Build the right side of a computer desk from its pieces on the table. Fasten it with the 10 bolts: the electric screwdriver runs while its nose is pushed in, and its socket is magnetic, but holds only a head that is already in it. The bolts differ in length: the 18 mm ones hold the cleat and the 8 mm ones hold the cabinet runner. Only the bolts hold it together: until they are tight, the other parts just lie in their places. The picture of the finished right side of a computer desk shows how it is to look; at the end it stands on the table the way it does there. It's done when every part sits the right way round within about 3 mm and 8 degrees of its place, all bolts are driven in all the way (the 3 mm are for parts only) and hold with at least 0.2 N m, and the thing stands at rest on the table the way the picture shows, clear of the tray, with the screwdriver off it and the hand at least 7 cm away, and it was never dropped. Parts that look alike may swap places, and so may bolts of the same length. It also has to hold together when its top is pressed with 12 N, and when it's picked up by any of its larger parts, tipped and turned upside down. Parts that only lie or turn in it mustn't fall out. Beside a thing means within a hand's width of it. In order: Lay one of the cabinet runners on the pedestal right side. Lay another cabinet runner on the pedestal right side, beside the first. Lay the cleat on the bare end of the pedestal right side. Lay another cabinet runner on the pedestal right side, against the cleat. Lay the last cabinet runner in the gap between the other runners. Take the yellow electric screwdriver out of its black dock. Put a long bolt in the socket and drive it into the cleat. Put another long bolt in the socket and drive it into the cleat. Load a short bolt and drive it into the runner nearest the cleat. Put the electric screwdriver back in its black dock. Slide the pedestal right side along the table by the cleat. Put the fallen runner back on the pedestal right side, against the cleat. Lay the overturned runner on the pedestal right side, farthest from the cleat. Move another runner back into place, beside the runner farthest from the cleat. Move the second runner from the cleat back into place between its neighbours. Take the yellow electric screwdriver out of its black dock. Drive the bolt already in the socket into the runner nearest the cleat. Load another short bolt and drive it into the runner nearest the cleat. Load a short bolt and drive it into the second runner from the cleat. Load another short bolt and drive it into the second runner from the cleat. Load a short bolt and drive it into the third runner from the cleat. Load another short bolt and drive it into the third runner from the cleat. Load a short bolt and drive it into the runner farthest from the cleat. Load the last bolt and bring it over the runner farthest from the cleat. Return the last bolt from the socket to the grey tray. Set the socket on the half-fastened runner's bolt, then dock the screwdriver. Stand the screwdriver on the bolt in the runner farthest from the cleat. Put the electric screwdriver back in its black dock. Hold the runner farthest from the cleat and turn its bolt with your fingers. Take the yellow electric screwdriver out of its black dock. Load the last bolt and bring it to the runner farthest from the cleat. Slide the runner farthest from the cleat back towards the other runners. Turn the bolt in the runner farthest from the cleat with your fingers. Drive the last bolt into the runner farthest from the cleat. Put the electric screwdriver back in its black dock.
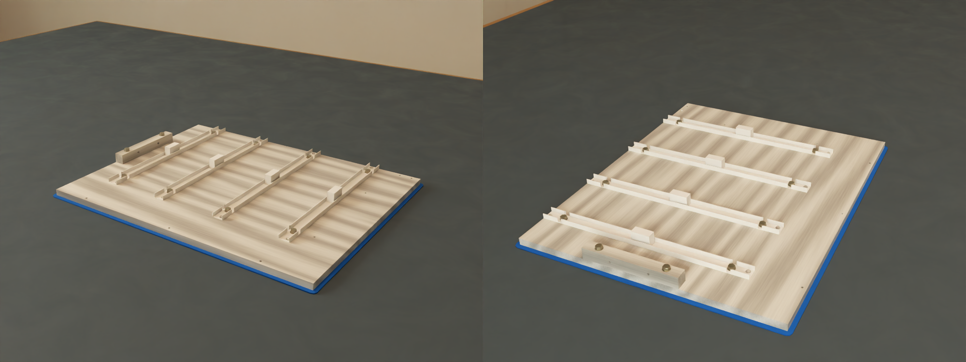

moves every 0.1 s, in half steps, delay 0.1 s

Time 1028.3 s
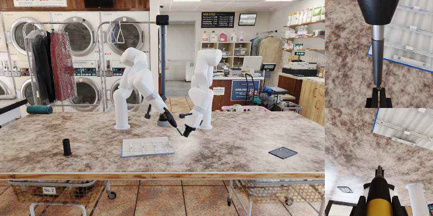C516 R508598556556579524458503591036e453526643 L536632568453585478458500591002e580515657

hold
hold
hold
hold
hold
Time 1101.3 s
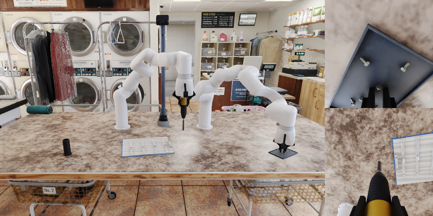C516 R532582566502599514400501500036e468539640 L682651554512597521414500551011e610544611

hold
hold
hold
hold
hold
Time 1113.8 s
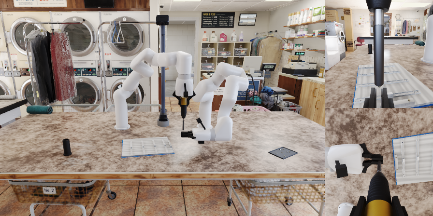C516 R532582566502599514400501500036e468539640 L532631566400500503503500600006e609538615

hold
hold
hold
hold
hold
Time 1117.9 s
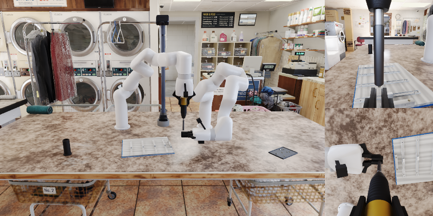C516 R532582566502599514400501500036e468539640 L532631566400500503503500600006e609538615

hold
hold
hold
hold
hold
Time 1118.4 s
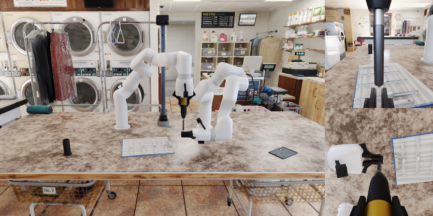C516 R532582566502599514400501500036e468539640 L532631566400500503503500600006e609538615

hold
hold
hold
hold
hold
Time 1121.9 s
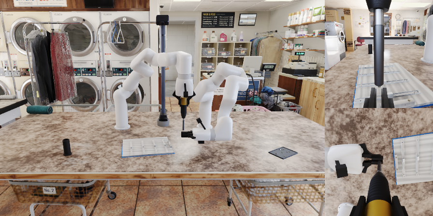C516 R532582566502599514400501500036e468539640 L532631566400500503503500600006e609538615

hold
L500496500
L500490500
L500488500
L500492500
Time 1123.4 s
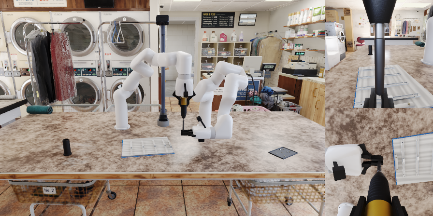C516 R532582566502599514400501500036e468539640 L532628566400500503503500600006e608536617

hold
hold
hold
hold
hold
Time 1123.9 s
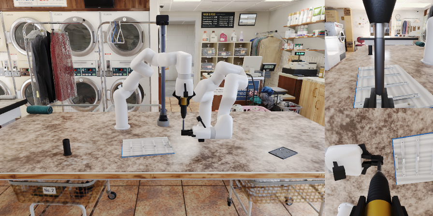C516 R532582566502599514400501500036e468539640 L532628566400500503503500600006e608536617

hold
hold
hold
hold
hold
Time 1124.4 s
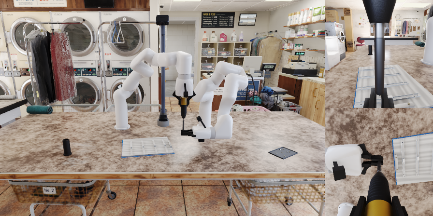C516 R532582566502599514400501500036e468539640 L532628566400500503503500600006e608536617

hold
hold
hold
hold
hold
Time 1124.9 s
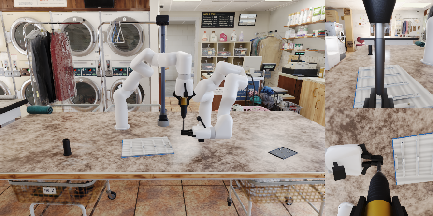C516 R532582566502599514400501500036e468539640 L532628566400500503503500600006e608536617

hold
hold
hold
hold
hold
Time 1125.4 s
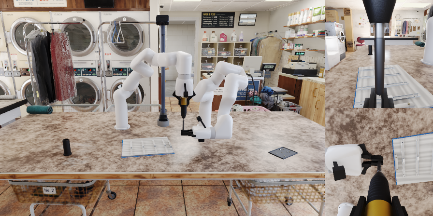C516 R532582566502599514400501500036e468539640 L532628566400500503503500600006e608536617

hold
hold
hold
hold
hold
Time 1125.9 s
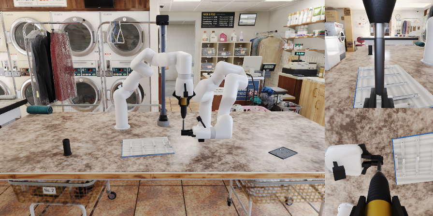C516 R532582566502599514400501500036e468539640 L532628566400500503503500600006e608536617

hold
hold
hold
hold
hold
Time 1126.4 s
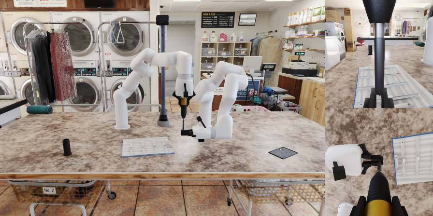C516 R532582566502599514400501500036e468539640 L532628566400500503503500600006e608536617

hold
hold
hold
hold
hold
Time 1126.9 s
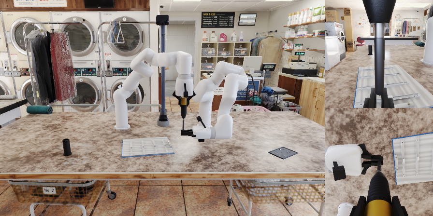C516 R532582566502599514400501500036e468539640 L532628566400500503503500600006e608536617

hold
hold
hold
hold
hold
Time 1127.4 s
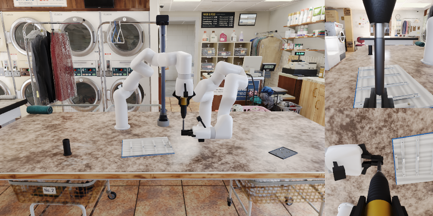C516 R532582566502599514400501500036e468539640 L532628566400500503503500600006e608536617

hold
hold
hold
hold
hold
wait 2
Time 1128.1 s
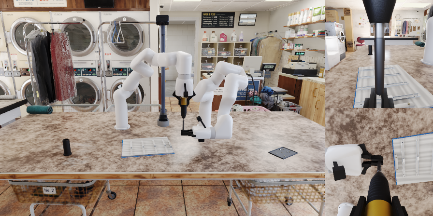C516 R532582566502599514400501500036e468539640 L532628566400500503503500600006e608536617

hold
hold
hold
hold
hold
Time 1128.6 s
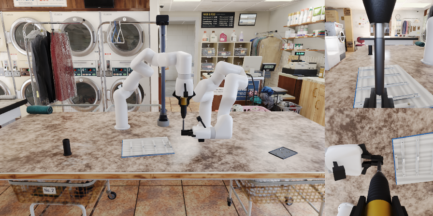C516 R532582566502599514400501500036e468539640 L532628566400500503503500600006e608536617

hold
hold
hold
hold
hold
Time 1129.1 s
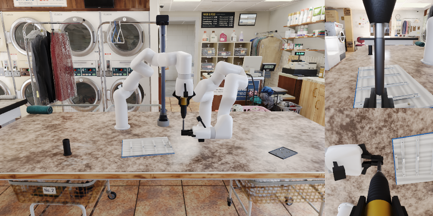C516 R532582566502599514400501500036e468539640 L532628566400500503503500600006e608536617

hold
hold
hold
hold
hold
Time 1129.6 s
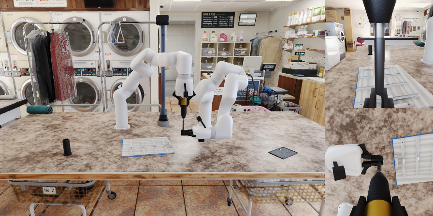C516 R532582566502599514400501500036e468539640 L532628566400500503503500600006e608536617

hold
hold
hold
hold
hold
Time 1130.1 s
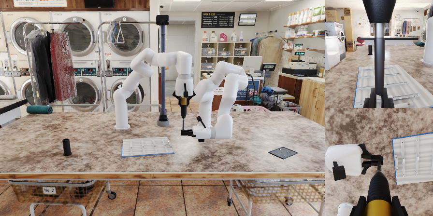C516 R532582566502599514400501500036e468539640 L532628566400500503503500600006e608536617

hold
hold
hold
hold
hold
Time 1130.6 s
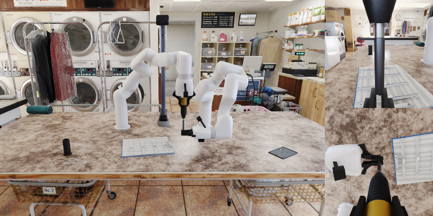C516 R532582566502599514400501500036e468539640 L532628566400500503503500600006e608536617

hold
hold
hold
hold
hold
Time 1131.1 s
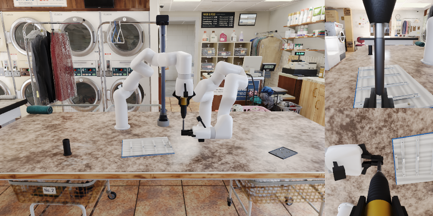C516 R532582566502599514400501500036e468539640 L532628566400500503503500600006e608536617

hold
hold
hold
hold
hold
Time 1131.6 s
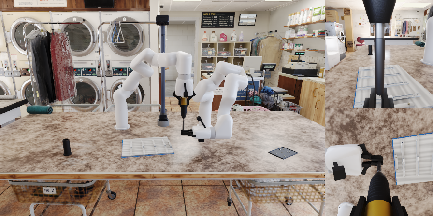C516 R532582566502599514400501500036e468539640 L532628566400500503503500600006e608536617

hold
hold
hold
hold
hold
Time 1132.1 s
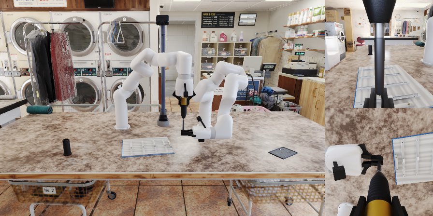C516 R532582566502599514400501500036e468539640 L532628566400500503503500600006e608536617

hold
hold
hold
hold
hold
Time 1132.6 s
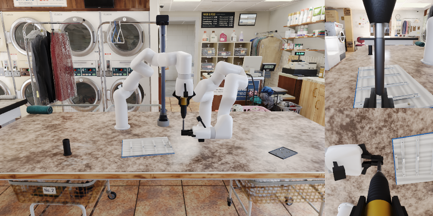C516 R532582566502599514400501500036e468539640 L532628566400500503503500600006e608536617

hold
hold
hold
hold
hold
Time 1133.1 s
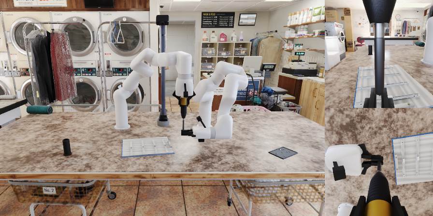C516 R532582566502599514400501500036e468539640 L532628566400500503503500600006e608536617

hold
hold
hold
hold
hold
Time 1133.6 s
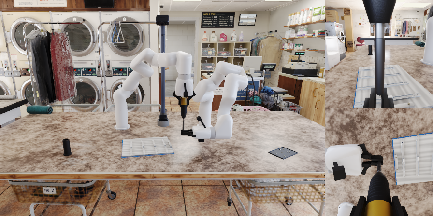C516 R532582566502599514400501500036e468539640 L532628566400500503503500600006e608536617

hold
hold
hold
hold
hold
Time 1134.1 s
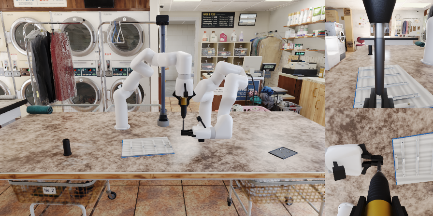C516 R532582566502599514400501500036e468539640 L532628566400500503503500600006e608536617

hold
hold
hold
hold
hold
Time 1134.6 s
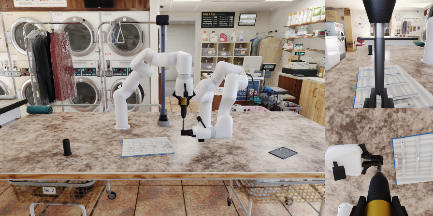C516 R532582566502599514400501500036e468539640 L532628566400500503503500600006e608536617

hold
hold
hold
hold
L500500502
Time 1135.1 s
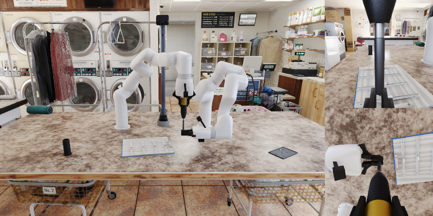C516 R532582566502599514400501500036e468539640 L532628566400500503503500600006e608536617

L501500502
L501500502
hold
hold
hold
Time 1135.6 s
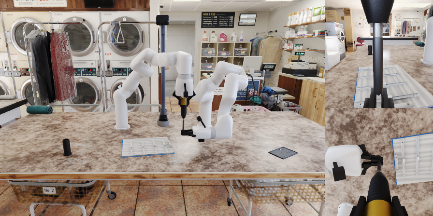C516 R532582566502599514400501500036e468539640 L532628567400500503503500600006e608536617

hold
hold
hold
hold
hold
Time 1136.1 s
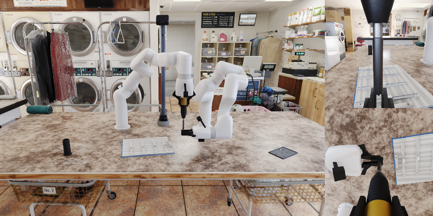C516 R532582566502599514400501500036e468539640 L532628567400500503503500600006e608536617

hold
hold
hold
hold
hold
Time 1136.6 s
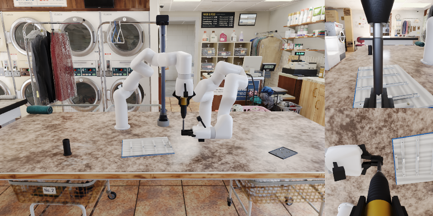C516 R532582566502599514400501500036e468539640 L532628567400500503503500600006e608536617

hold
hold
hold
hold
hold
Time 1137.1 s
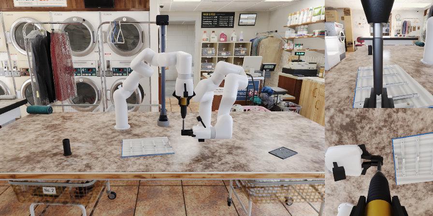C516 R532582566502599514400501500036e468539640 L532628567400500503503500600006e608536617

hold
hold
hold
hold
hold
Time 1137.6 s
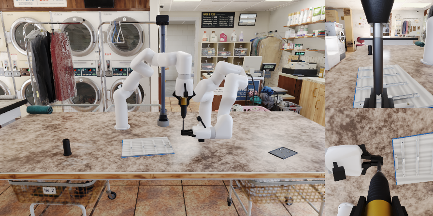C516 R532582566502599514400501500036e468539640 L532628567400500503503500600006e608536617

hold
hold
hold
hold
hold
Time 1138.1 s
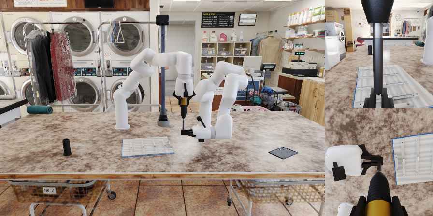C516 R532582566502599514400501500036e468539640 L532628567400500503503500600006e608536617

hold
hold
hold
hold
hold
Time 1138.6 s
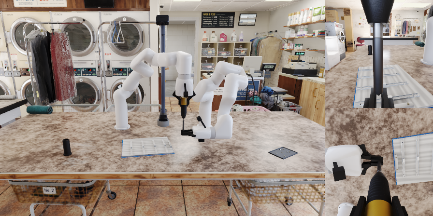C516 R532582566502599514400501500036e468539640 L532628567400500503503500600006e608536617

hold
hold
hold
hold
hold
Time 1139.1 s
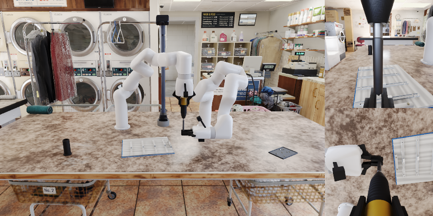C516 R532582566502599514400501500036e468539640 L532628567400500503503500600006e608536617

hold
hold
hold
hold
hold
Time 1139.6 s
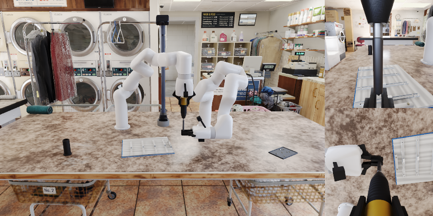C516 R532582566502599514400501500036e468539640 L532628567400500503503500600006e608536617

hold
hold
hold
hold
hold
